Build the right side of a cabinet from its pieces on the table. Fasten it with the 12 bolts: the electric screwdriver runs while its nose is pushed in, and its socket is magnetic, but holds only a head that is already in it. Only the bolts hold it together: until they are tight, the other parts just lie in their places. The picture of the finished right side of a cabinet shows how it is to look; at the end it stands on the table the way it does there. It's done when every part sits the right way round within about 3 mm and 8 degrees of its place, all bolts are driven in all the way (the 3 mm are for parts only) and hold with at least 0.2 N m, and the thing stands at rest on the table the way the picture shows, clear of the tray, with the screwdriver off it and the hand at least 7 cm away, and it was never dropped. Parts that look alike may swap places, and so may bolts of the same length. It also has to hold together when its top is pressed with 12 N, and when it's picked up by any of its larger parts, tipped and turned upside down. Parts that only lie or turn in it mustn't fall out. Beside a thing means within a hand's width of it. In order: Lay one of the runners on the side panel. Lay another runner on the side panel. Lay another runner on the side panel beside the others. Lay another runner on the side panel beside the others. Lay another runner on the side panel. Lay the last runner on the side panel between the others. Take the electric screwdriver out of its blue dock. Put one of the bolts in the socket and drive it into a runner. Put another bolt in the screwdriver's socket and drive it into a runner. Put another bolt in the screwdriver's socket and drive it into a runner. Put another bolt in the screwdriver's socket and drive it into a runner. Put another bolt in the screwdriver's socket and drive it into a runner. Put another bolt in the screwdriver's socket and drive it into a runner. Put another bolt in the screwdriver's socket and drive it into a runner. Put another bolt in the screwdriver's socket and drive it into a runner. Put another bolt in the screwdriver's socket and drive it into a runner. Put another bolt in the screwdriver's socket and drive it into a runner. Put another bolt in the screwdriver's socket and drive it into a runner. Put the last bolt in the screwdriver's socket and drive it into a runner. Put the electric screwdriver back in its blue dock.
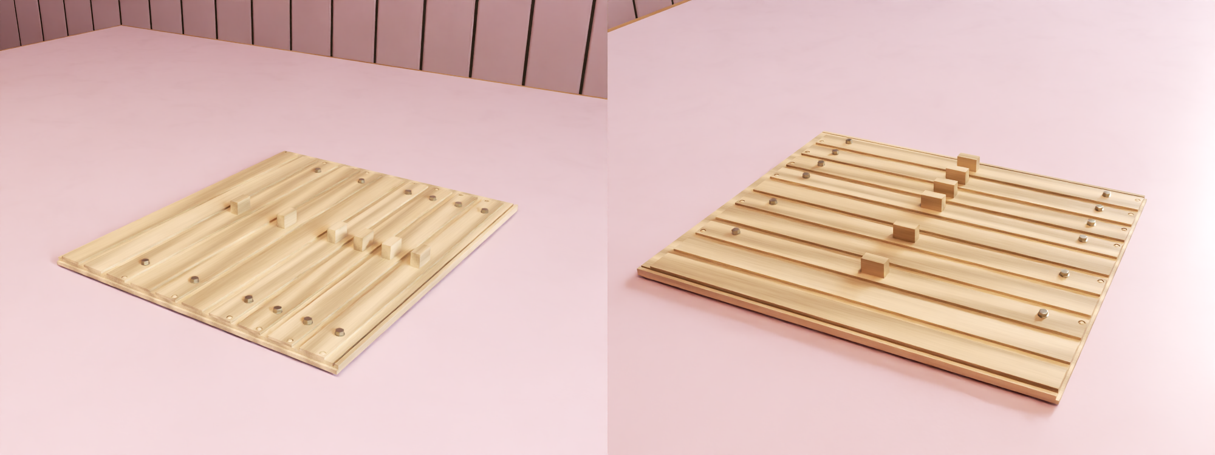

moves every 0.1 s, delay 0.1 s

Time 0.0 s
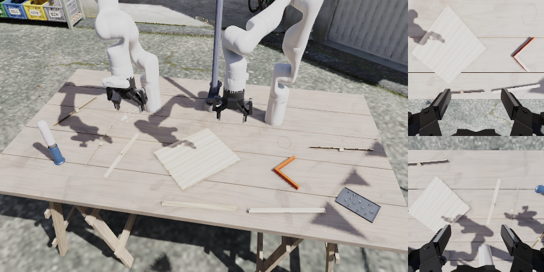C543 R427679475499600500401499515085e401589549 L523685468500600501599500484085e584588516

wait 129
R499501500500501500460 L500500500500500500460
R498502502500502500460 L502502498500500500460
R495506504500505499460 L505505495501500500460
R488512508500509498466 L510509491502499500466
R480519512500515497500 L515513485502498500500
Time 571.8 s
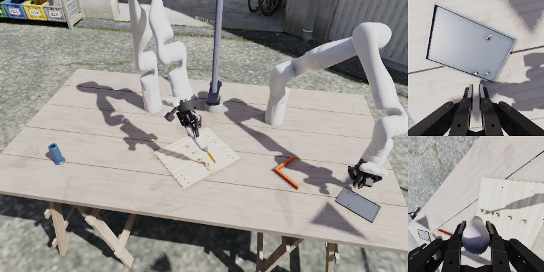C543 R491703469522594473441534573035e443587549 L655748441499600500406499535010e641614496

R544499511509520497500e543509502
R546498511509521497500e546512503
R547500512510521498500e550515504
R546501511510521498500e550518504
R540501510508518499500
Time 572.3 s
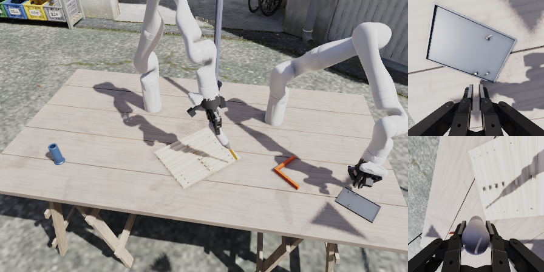C543 R514703475517597483474521594035e468594551 L655748441499600500406499535010e641614496

R530500508505514499500
R518499505503508499500
R510498502502504499500
hold
hold
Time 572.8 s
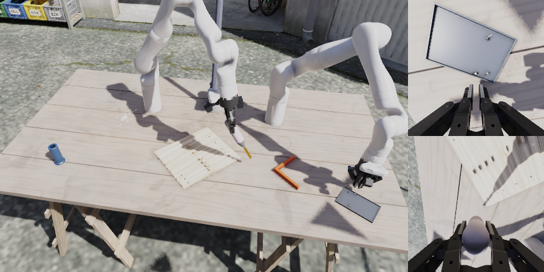C543 R526704478515598488493513599035e476597551 L656748441499600500406499535010e641614496

hold
hold
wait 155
L500499500
L500498500
L500494499
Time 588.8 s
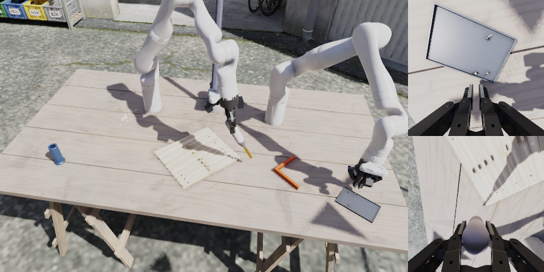C543 R525704478515598488492513599035e475597551 L655747441499600500406499535010e641614496

L500490499
L500487499502500499500
L500486499506501497490
L499491496512502495500
L500498494517502493500
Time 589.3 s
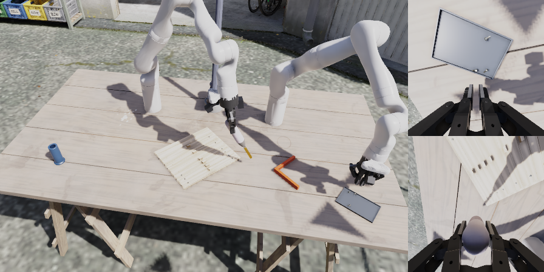C543 R525704478515598488493513599035e475597551 L656742440502600505407500536010e636614493

L498508495521503492500
L498514494522503491500
L498517495520503492500
L500516496515502493500
L501513498509501496500
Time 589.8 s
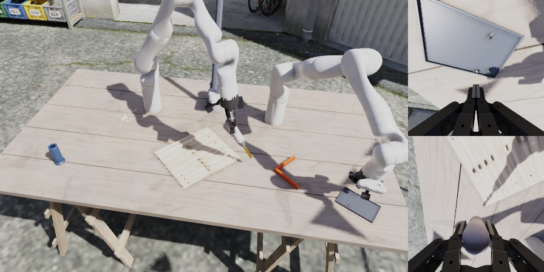C543 R525704478515598488492513599035e475597551 L655746437516591538408499540000e626634471

L499511499504501498500
L501509501
L499506499
L501504500
hold
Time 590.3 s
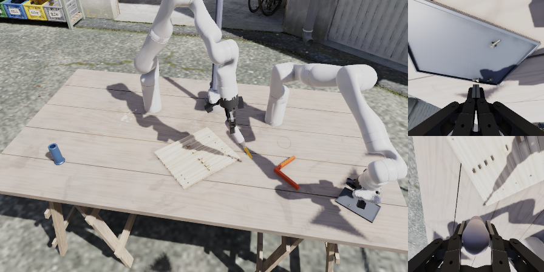C543 R525704478515598488492513599035e475597551 L655751437519588543409500541000e625639467

L500501499
L499501498
L498501497
L497501495
L497502494
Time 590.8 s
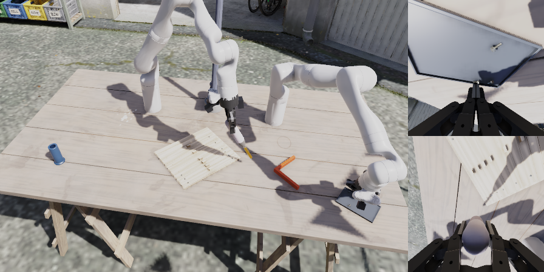C543 R525704478515598488492513599035e475597551 L655751436519589542409500541000e625640467

L497502494
L497501494
L496501494
L497500495
L501500502
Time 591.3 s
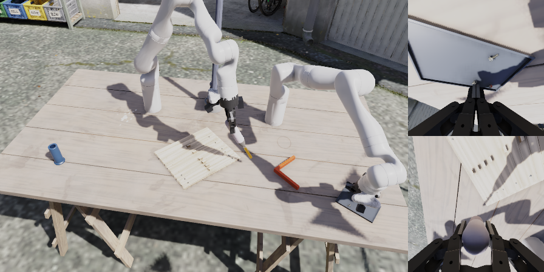C543 R525704478515598488492513599035e475597551 L653752433519588543409500541000e624642465

hold
hold
hold
hold
hold
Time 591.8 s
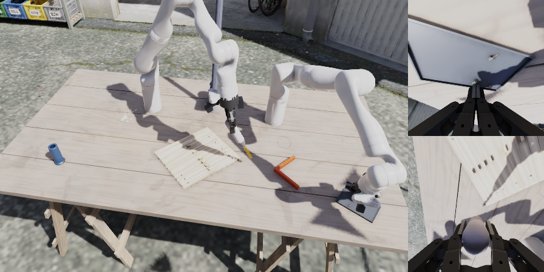C543 R525704478515598488492513599035e475597551 L654752433519589542409500541000e624641466

hold
hold
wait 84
L499500499
L499500497
L497501495
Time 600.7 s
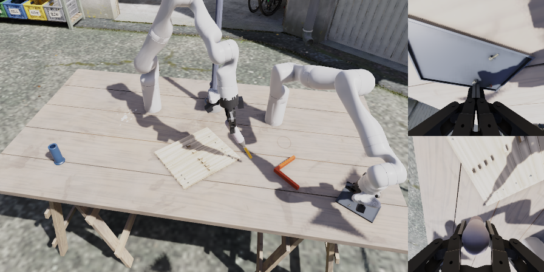C543 R525704478515598488492513599035e475597551 L653751433519589542409500541000e624642465

L497501494
L497501493
L498500494
L498496498
L500492500
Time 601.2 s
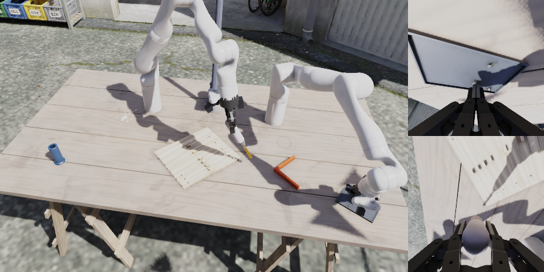C543 R525704478515598488492513599035e475597551 L652751430519588543409499541000e623644464

L502489501
L502492502
L500496502
L500496500
L500495499500502501500
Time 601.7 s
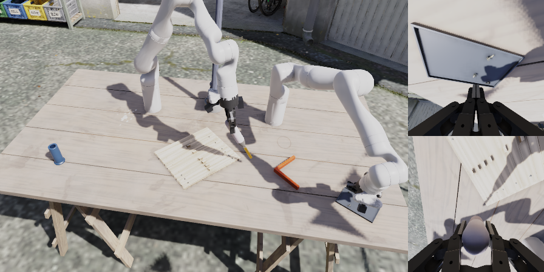C543 R525704478515598488492513599035e475597551 L652747431519589542409500541000e623641465

L501494499499505503500
L502494499499511506500
L504495498498516508514
L504499497497522510509e518486516
L505501497496526512500
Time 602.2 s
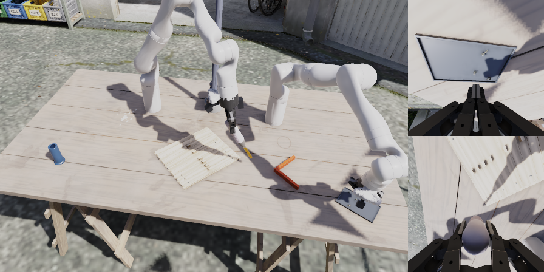C543 R525704478515598488492513599035e475597551 L654745430518592536422491561015e627636470

L504502496496529513500e531489523
L504503495495531512500e538494526
L505503496494531510500
L504503496495529509500
L503502496495528508500
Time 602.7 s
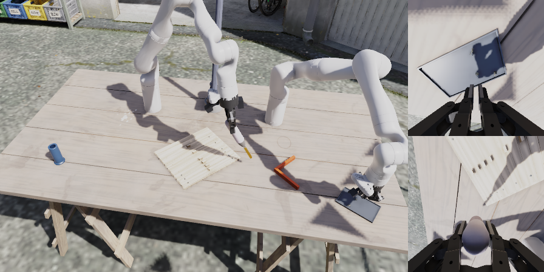C543 R525704478515598488492513599035e475597551 L656747427513597519468486594008e642632481

L505502496495528507500e522496521
L505502497494528506500
L504503496494529505500
L504503496494529504500
L503503496495525503500
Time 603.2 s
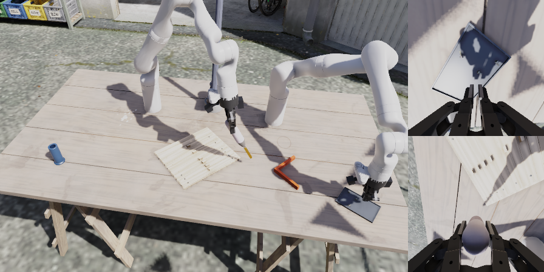C543 R525704478515598488492513599035e475597551 L658748425509600503521495598008e653630491

L503502497496519502500
L502501498497512501500
L501501500498506501500
hold
L500500500500500500500
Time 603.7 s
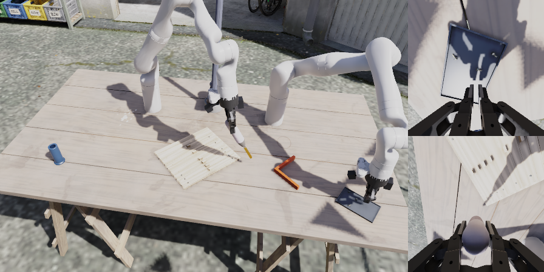C543 R525704478515598488492513599035e475597551 L659749424507600497541500591008e657630496

hold
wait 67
L500500501500499500500
L500500501500497500500
L500500503500493500500
L499499504500488501500
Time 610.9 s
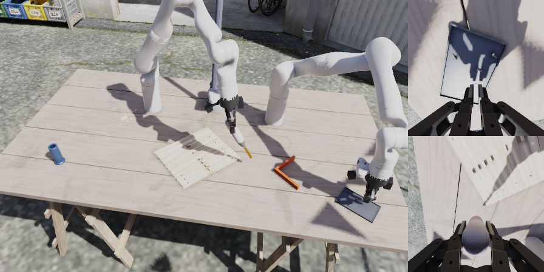C543 R525704478515598488492513599035e475597551 L659749425507600497538500593008e656630495

L499499506500481501500
L499498507500475501500
L499498508500472501500e486489496
L500497508500470501500
L499497507500469500500e479487492
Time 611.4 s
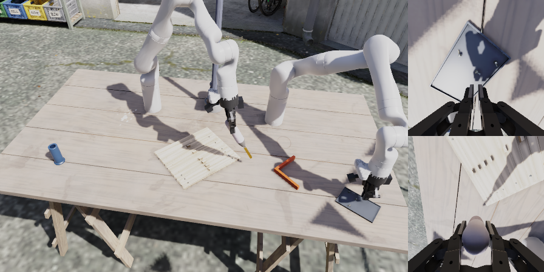C543 R525704478515598488492513599035e475597551 L658748428506600500497500600008e651625494

L499497507501469500500
L499498508501469500500
L501499510501469499500
L498500508500472499500
L498502507500475499500
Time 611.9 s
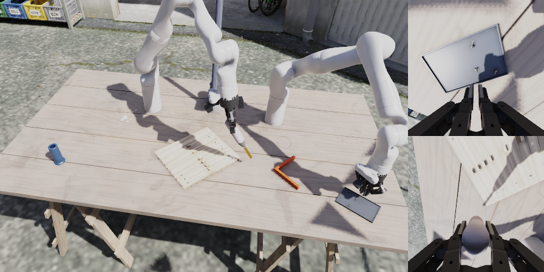C543 R525704478515598488492513599035e475597551 L658747433505600505444499583008e644621492

L500502506500481499500
L499503504501488500500
L500503502500493500500
L500503500500497500500
L500502501
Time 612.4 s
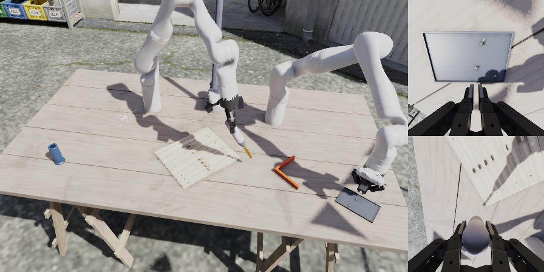C543 R525704478515598488492513599035e475597551 L658749435505600506424500565008e642621490

hold
L500500500
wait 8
L499501499
L497501497500502500500
L495503494500504500500
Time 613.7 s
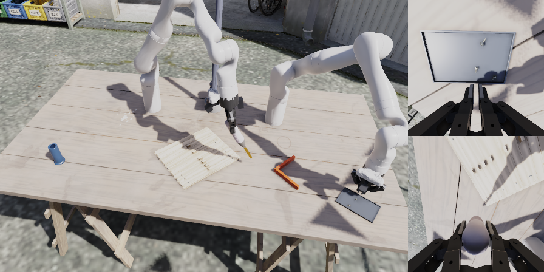C543 R525704478515598488492513599035e475597551 L657749434505600506425500566008e642621490

L492504490500506500500
L492506490500506500500
L494506493500504500500
L498507497500502500500
L499507498
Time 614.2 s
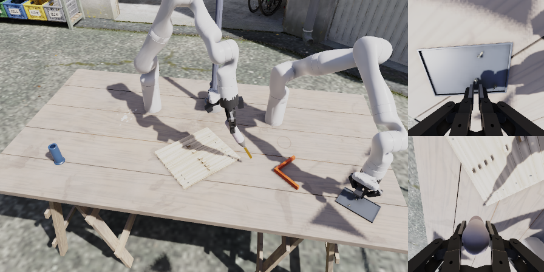C543 R525704478515598488492513599035e475597551 L654752431505600506430499572008e641624487

L500505499
L501503500
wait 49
L500502501
L500500501
hold
hold
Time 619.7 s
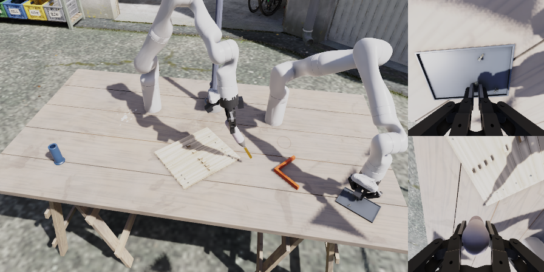C543 R525704478515598488492513599035e475597551 L654753430505600506430500572008e641624486

hold
L500501501
hold
L500502501
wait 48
L500502501501500500495
hold
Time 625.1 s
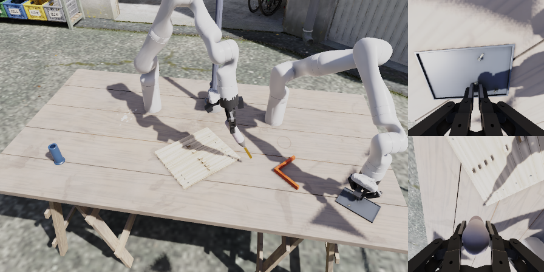C543 R525704478515598488492513599035e475597551 L654753430505600506430500572008e641624486

hold
L500502500500500500500
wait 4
L500501500
L500500500
L500497500
L500491499
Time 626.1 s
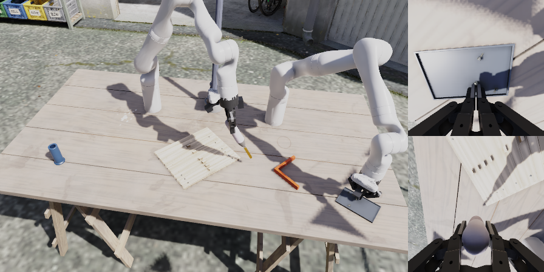C543 R525704478515598488492513599035e475597551 L654753431505600506430499572002e641624486

L500486499
L501484499
L500488501
L500492500
L499495499
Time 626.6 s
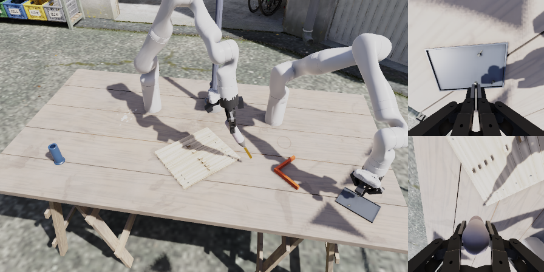C543 R525704478515598488492513599035e475597551 L654746430506600506430500572002e640621489

hold
hold
hold
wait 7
L499500501
L496499503500501501500
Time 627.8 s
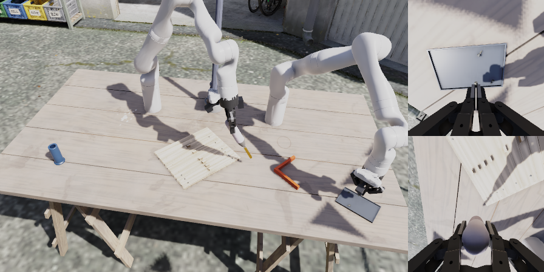C543 R525704478515598488492513599035e475597551 L654746430505600506430499572002e640621489

L488498506500504503500
L479497509500506506500
L469496513501508508500
L461495517501511510500
L453493520500513512500
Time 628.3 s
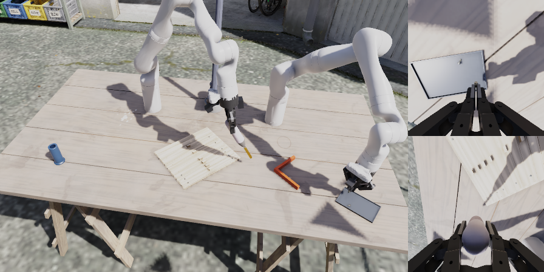C543 R525704478515598488492513599035e475597551 L641744436495600507440492580002e641617493

L451494522499513513500
L450494523499513513500
L449494523499513513500
L448494523498513514500
L449495522497513514500
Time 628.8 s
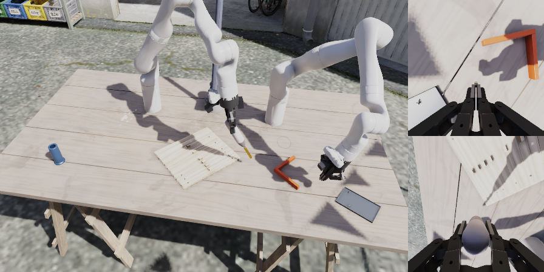C543 R525704478515598488492513599035e475597551 L615741448474596508465483592002e645614501

L448497522497513514500
L448498522497513514500
L449499523496512514500
L450499521495512514500
L450500521494512514500
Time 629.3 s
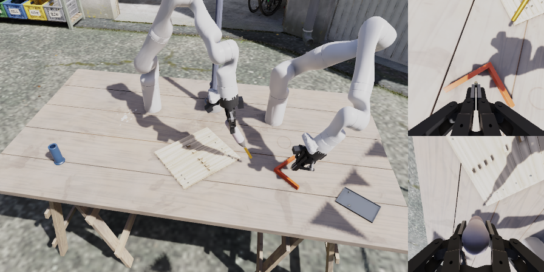C543 R525704478515598488492513599035e475597551 L588740459454588510491484598002e651617504

L449501521494511514500
L452506520494510513500
L455511519494509513500
L461514517495508511500
L469514514496506509500
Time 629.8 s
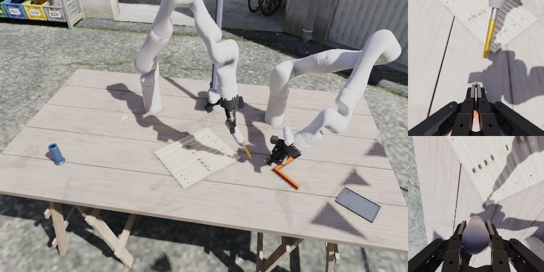C543 R525704478515598488492513599035e475597551 L563744470438577511512495599002e659630499

L478511510496504506500
L485508508497502504500
L491503504499501502500
hold
L499499500
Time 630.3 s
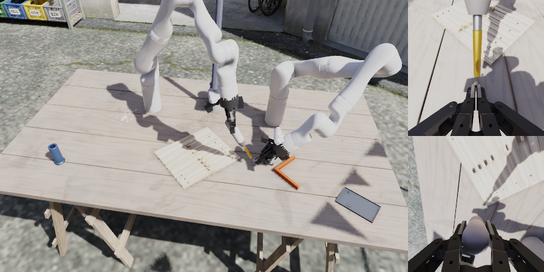C543 R525704478515598488492513599035e475597551 L556747473433573511516500599002e661636495

hold
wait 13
L498500501
L495500501
L494499502
L495498502
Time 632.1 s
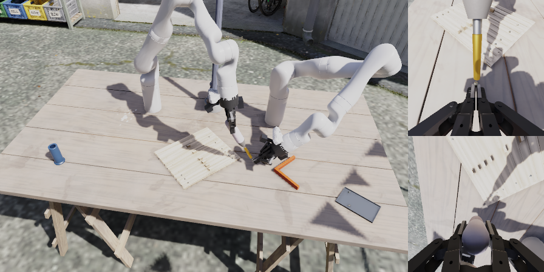C543 R525704478515598488492513599035e475597551 L554747474433574511516500599002e660636494

L497497501
L499496500
L500496500
L501497500
L500497500
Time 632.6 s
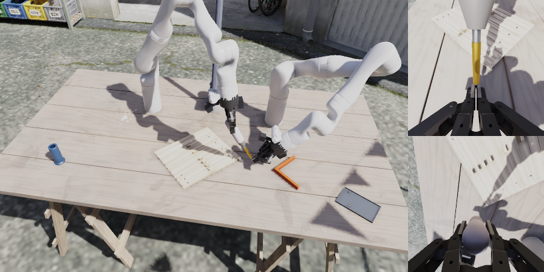C543 R525704478515598488492513599035e475597551 L554745474433574511516500599002e659635494

hold
L499498500
hold
L499498500
hold
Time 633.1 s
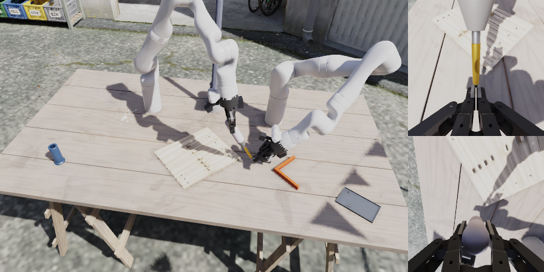C543 R525703478515598488493513599035e475597551 L553744474433574511516500599002e659634495

hold
hold
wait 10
R500501500498496500500
R500501500495491501500 L499500500
R500500500491484501500
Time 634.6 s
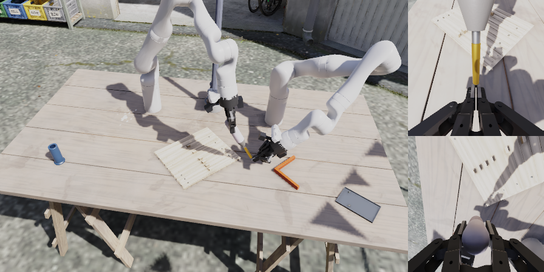C543 R525703478516598485487517598035e474596552 L553744474433574511516500599002e659634494

R501500500487478502500
R501499500484473502500
R501499500483470503500 L500499501
R500498499483469503500
R500499499483469503500
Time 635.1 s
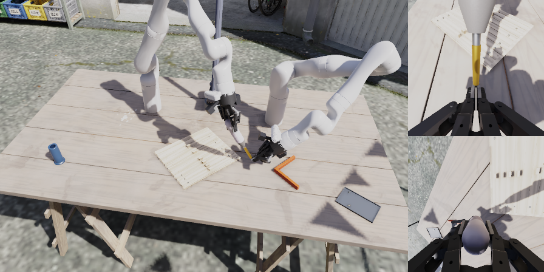C543 R526703478523592467442540571035e466591558 L553744474433574511516500599002e659634494

R499499499482470502500e471490495
R499499500482470502500e467492488
R500498499482470503500e468495484
R501498499483471503500
hold
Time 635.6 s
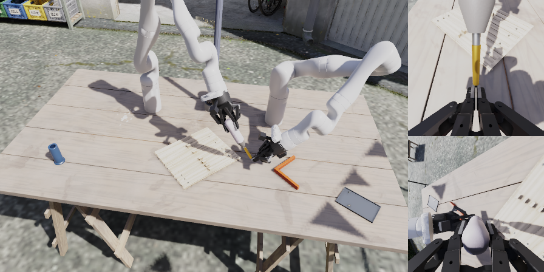C543 R526703477540581457415550515035e450587552 L553744474433573511516500599002e659634494

R501498500499499500500
R501498500502504500500
hold
hold
hold
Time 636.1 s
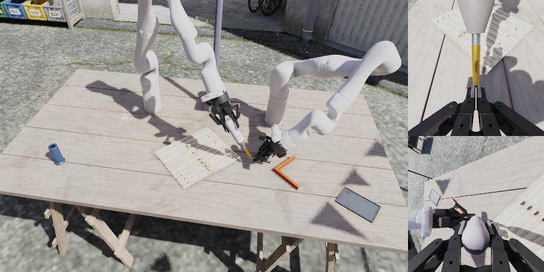C543 R526703477541581457415550514035e449587552 L553744474433574511516500599002e659634494

hold
hold
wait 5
L500499500
L499498500
R500499500497497500500 L499497500
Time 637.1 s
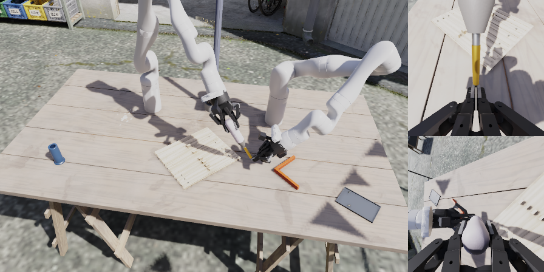C543 R526703477540581457415550514035e450587552 L553744474433574511516500599002e659634495

R501500500494491500500
R501500500493489500500
hold
R501500501 L498500501500500500508
hold
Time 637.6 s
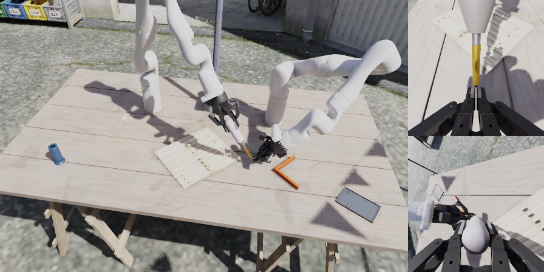C543 R526703478545578456413550501035e447587551 L553744474433574511516500599002e658633495

hold
hold
R500500500500500500500
hold
L502500500
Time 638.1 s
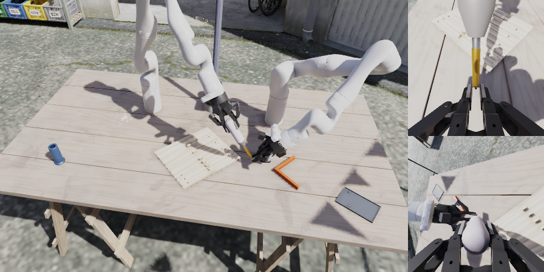C543 R526703478545578456413550501035e447587550 L553744474433574511516500599014e658633494

L504500499
L508501499
L512502498
L513503498
L510502498
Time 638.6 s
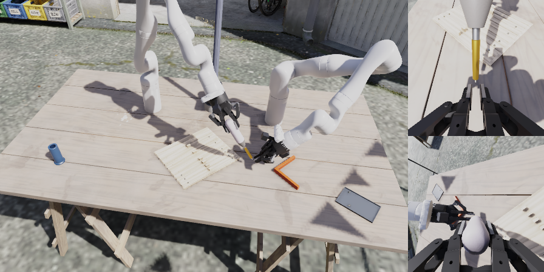C543 R526703478545578456413550501035e447587550 L557744473433574511516500599014e662634497

L505502499
L502501500
hold
hold
hold
hold
